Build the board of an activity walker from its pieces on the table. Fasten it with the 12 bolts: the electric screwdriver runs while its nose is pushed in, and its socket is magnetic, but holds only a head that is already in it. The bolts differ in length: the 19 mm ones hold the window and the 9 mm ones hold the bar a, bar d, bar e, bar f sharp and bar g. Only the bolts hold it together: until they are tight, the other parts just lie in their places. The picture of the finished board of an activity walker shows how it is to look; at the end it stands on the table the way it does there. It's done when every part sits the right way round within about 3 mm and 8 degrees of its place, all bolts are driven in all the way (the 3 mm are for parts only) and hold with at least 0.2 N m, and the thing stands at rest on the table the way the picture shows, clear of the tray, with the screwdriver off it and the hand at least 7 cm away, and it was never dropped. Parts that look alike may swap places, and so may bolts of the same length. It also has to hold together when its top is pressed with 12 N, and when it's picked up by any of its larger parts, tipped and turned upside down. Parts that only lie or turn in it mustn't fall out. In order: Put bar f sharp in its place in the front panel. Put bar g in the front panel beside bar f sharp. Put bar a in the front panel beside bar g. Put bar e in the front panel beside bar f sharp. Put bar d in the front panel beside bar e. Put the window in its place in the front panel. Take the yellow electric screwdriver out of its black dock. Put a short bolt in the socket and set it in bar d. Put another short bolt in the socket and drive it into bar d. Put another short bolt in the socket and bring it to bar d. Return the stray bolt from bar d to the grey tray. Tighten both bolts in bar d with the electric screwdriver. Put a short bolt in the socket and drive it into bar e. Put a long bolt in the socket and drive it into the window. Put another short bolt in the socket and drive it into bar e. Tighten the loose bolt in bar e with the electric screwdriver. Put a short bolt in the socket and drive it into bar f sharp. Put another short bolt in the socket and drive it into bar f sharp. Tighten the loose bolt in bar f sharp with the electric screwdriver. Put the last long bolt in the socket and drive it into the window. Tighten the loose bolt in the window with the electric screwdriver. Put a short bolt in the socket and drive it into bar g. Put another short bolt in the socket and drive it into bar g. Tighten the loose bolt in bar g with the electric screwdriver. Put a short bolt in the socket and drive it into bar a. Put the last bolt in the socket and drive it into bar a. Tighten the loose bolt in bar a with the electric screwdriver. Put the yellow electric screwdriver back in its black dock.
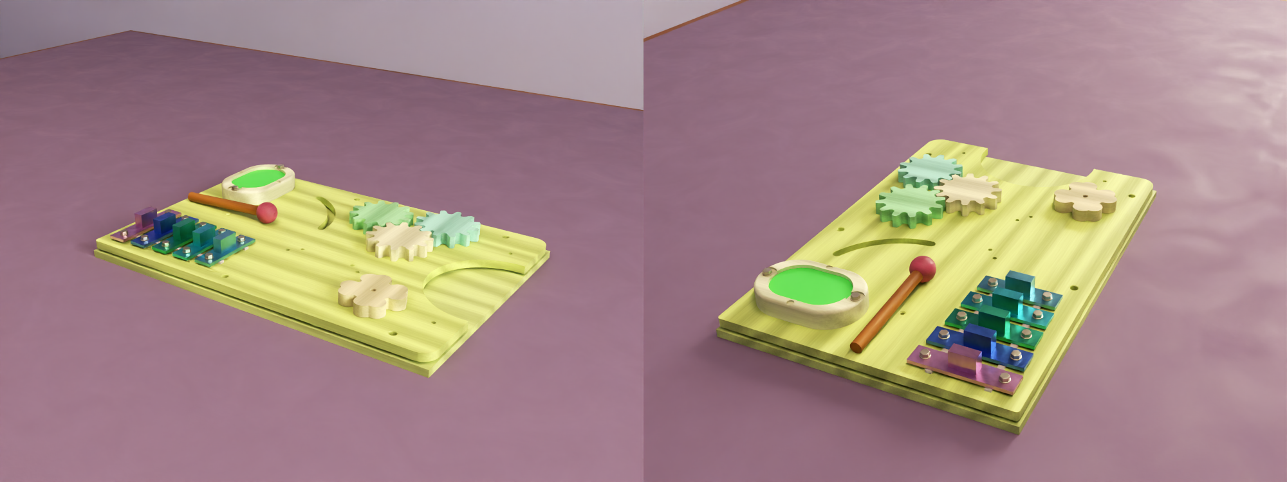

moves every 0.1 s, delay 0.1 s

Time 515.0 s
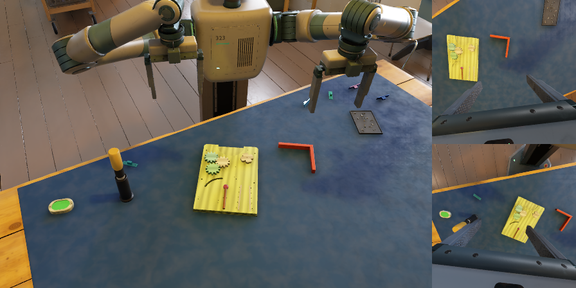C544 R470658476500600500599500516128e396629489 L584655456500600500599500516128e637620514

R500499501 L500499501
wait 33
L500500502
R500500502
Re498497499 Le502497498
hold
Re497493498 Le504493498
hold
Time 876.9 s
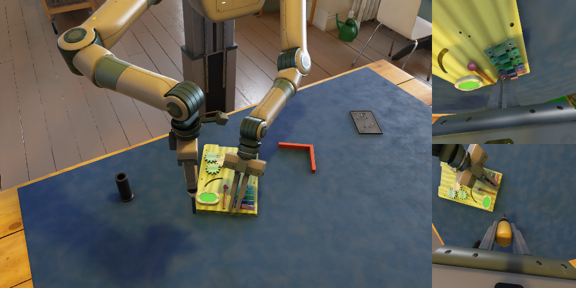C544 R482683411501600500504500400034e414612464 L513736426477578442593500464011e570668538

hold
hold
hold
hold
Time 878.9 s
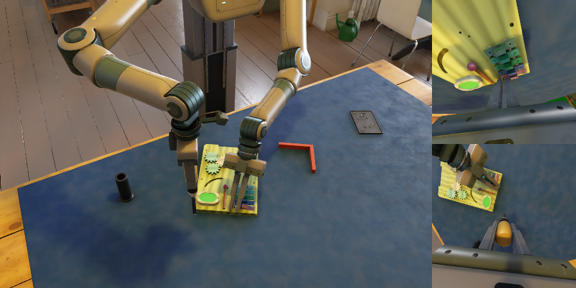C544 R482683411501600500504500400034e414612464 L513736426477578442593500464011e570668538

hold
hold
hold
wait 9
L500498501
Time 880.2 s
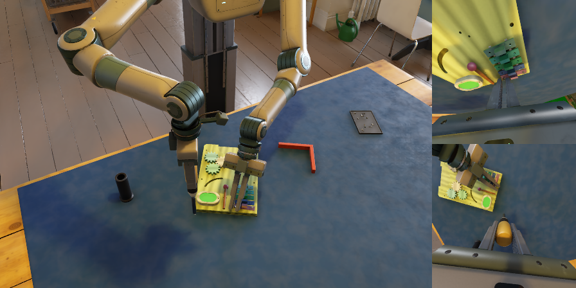C544 R482683411501600500504500400034e414612464 L513736426477578442593500464011e570668538

L501497501500500500489
hold
hold
hold
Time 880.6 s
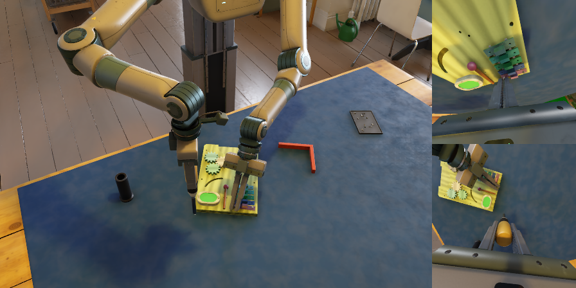C544 R482683411501600500504500400034e414612464 L513736426477579442593500464006e570668538

hold
hold
hold
hold
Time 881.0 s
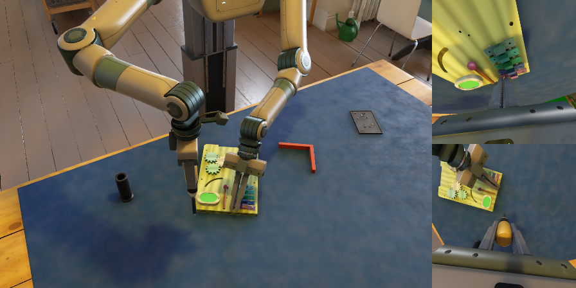C544 R482683411501600500504500400034e414612464 L513736426477579442593500464006e570668538

hold
hold
hold
hold
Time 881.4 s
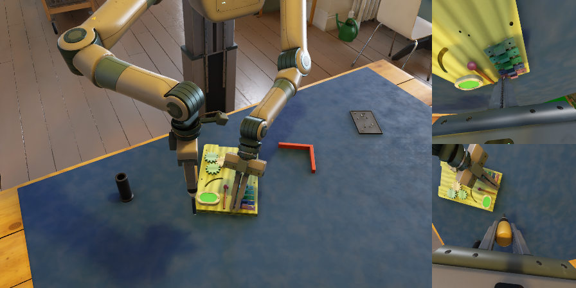C544 R482683411501600500504500400034e414612464 L513736426477579442593500464006e570668538

hold
hold
L500497501
L500496501
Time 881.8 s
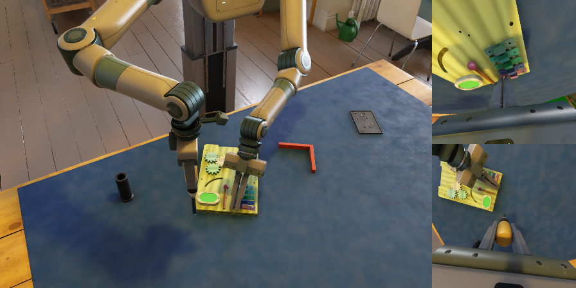C544 R482683411501600500504500400034e414612464 L513736426477579442593500464006e570668538

L500494501
L499493501
L499490502
L500488502
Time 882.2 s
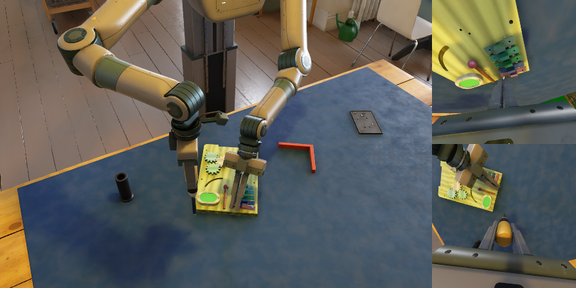C544 R482683411501600500504500400034e414612464 L513734426477579442593500464006e570668538

L500486501
L501488501
L501491501
hold
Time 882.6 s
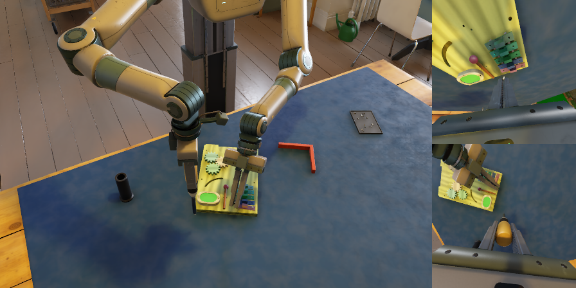C544 R482683411501600500504500400034e414612464 L513731426477579442593500464006e571667538

hold
hold
hold
hold
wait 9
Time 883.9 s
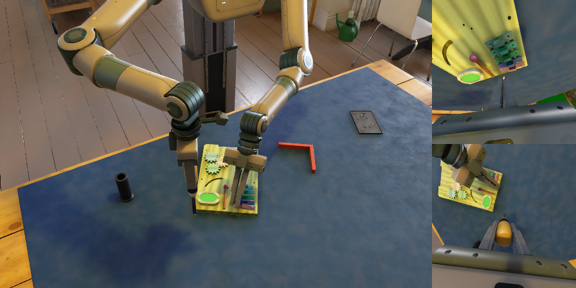C544 R482683411501600500504500400034e413612464 L513730426477579442593500464006e572667538

hold
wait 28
L500493502
L502487503
L512481510500501499500
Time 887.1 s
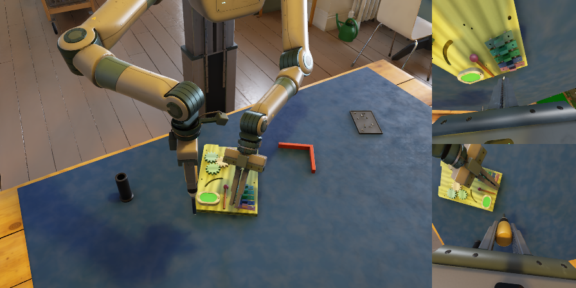C544 R482683411501600500504500400034e414612464 L513730426477579442593500464006e572667538

L525478520501502499500
L538483532502504499500
L547490541502505498500
L553497545503506498500e560509529
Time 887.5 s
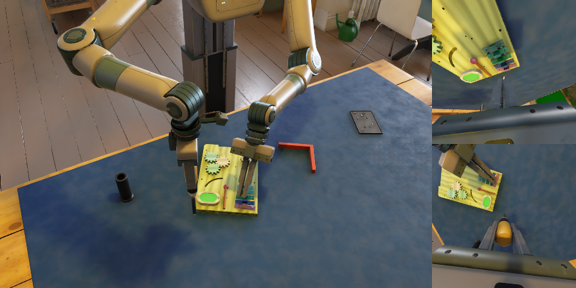C544 R482683411501600500504500400034e414612464 L521724432477579444592499462006e580669541

L555500547503506498500
L557502547503506498500
L557504548503506498500
L558504549503506498500
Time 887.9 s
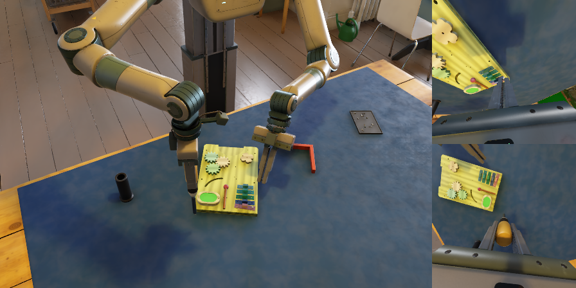C544 R482683411501600500504500400034e413612464 L539724446476581447590498456006e600673551

L558503549503506498500
L558502549503506498500
L558501548504506498500e554487538
L557501548504506498500
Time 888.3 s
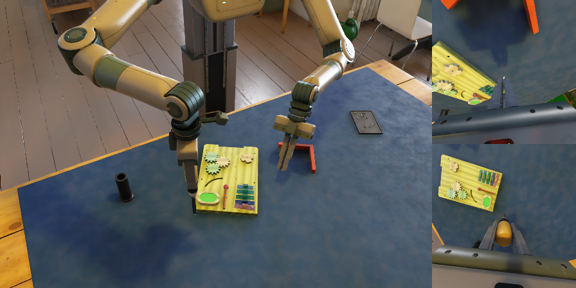C544 R482683411501600500504500400034e413612464 L557725461475584451587497450006e618672564

L558502548503506498500
L559503549503507498500
L560503549503507498500
L561502549503507499500
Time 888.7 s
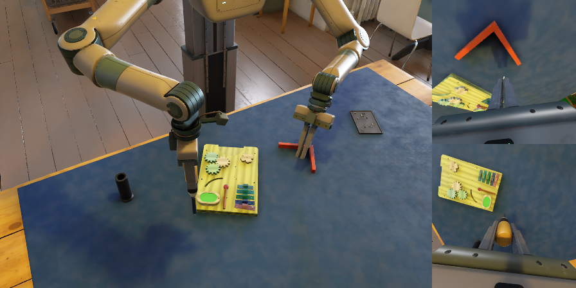C544 R482683411501600500504500400034e413612464 L576726476474586456583497444006e634668578

L560502549503506499500
L559502548503506499500
L557502548503506498500
L556502547503506498500
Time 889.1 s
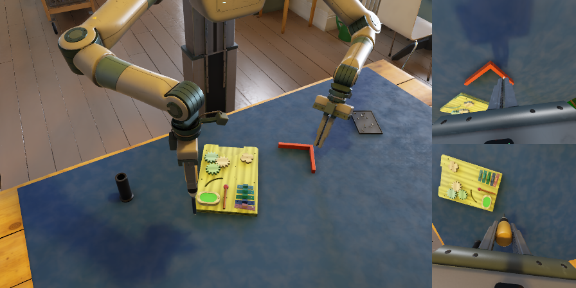C544 R482683411501600500504500400034e413612464 L595727491472588460579497438006e648660593

L556501547503506498500
L557501547502506499500
L560501547502506499500
L560501547503506499500
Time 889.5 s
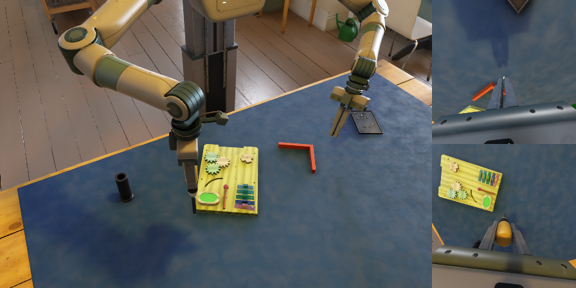C544 R482683411501600500504500400034e413612464 L614728506471589465574497433006e657650607

L560501546503506499500
L559501546503506499500
L559501546502506499500e512471529
L558502546502506499500
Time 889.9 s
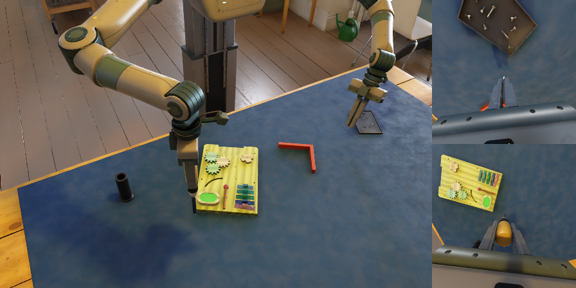C544 R482683411501600500504500400034e413612464 L633728520470590470569499428006e663640620

L557503545502506499500
L549509540502505499500
L539515534502504499500
L525518523502503499500
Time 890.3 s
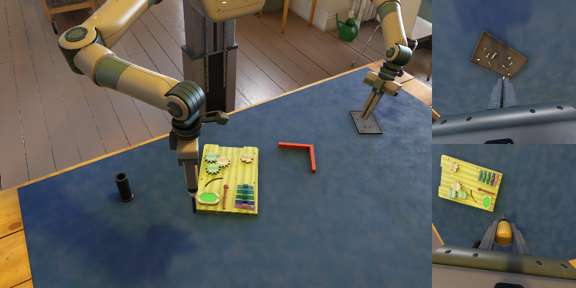C544 R483683411501600500504500400034e413612464 L651730534469591473565500424006e665632629

L512519513
L504513505
L500507502500500499500
hold
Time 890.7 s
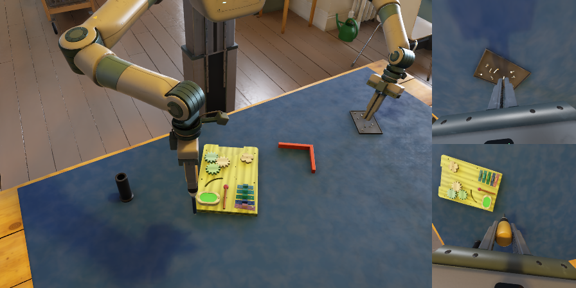C544 R483683411501600500504500400034e413612464 L656736538469592476563501422006e665633630

L499500501
hold
hold
hold
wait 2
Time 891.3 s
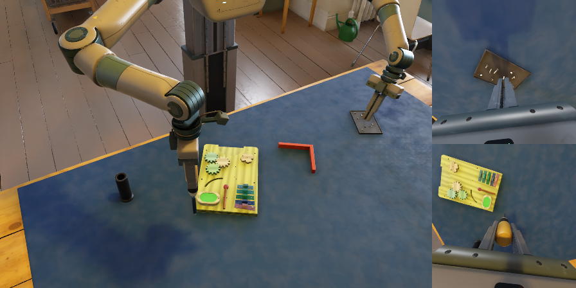C544 R483683411501600500504500400034e413612464 L656736538469592475563500423006e665634630

hold
hold
hold
hold
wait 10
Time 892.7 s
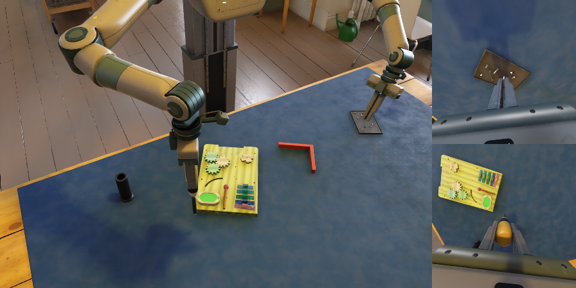C544 R483683411501600500504500400034e413612464 L656736538469592475563500423006e665634630

L499500501
L499503501
L499505501
L499506501
L500506502
L500505502
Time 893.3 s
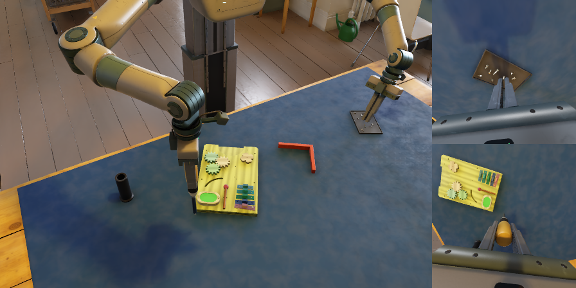C544 R483683411501600500504500400034e413612464 L655738538469592475563500423006e664635629

hold
L499502501
hold
L499502501
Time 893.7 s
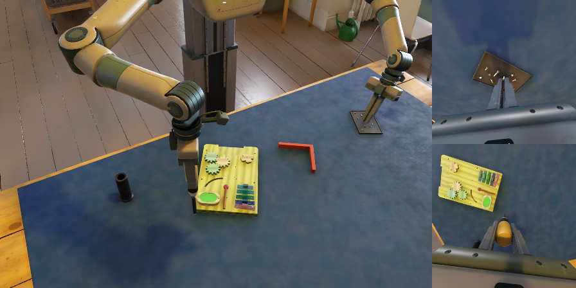C544 R483683411501600500504500400034e413612464 L656739539469592475563500423006e664635629

hold
L499502500
hold
L499499501
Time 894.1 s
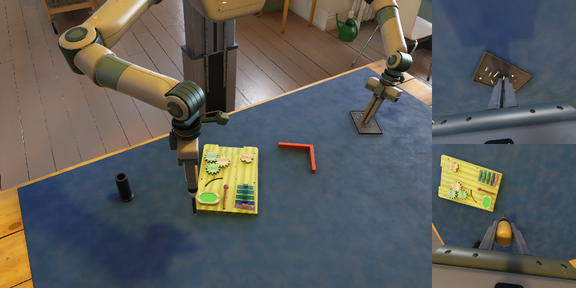C544 R483683411501600500504500400034e413612464 L655740539469592475563500423006e664636629

hold
hold
hold
hold
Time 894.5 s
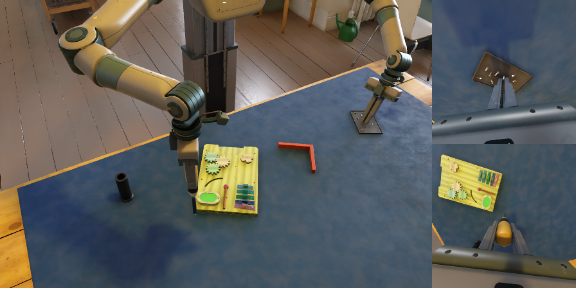C544 R483683411501600500504500400034e414612464 L655740539469592475563500423006e664636629

hold
L500499500500500500514
L500499500500501500506
hold
hold
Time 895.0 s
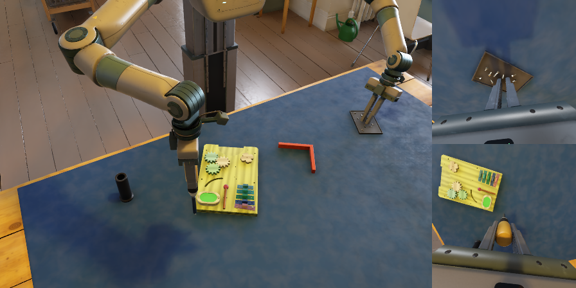C544 R483683411501600500504500400034e413612464 L655740539469592476563500422012e664636629

L499499501499500500500
hold
hold
hold
